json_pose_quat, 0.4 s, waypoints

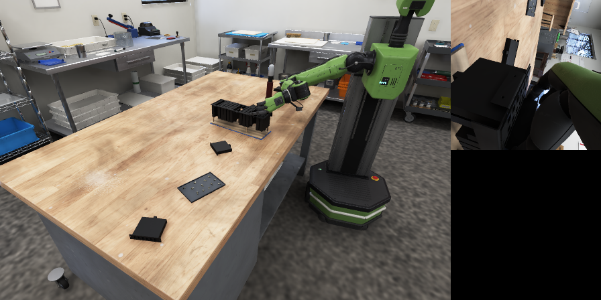R 433 -597 119, -28 -85 -45, 95 -31 -1, 54, tips 14 0 124, 15 92 125, 6 45 63, -10 43 56. Base. Camera 1540 -408 606, -80 -25 -54, -30 95 0
{"arm": {"position": [0.433, -0.597, 0.119], "rotation": [0.307, 0.687, 0.502, -0.427], "gripper": 0.054, "thumb": [0.014, 0.000, 0.124], "index": [0.015, 0.092, 0.125], "middle": [0.006, 0.045, 0.063], "ring": [-0.010, 0.043, 0.056]}, "base": [0.000, 0.000, 0.000]}

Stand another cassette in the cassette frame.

{"arm": {"position": [0.435, -0.592, 0.119], "rotation": [0.303, 0.692, 0.504, -0.420], "gripper": 0.060, "thumb": [0.014, -0.004, 0.124], "index": [0.015, 0.098, 0.125], "middle": [0.006, 0.045, 0.070], "ring": [-0.010, 0.041, 0.064]}, "base": [0.000, 0.000, 0.001]}
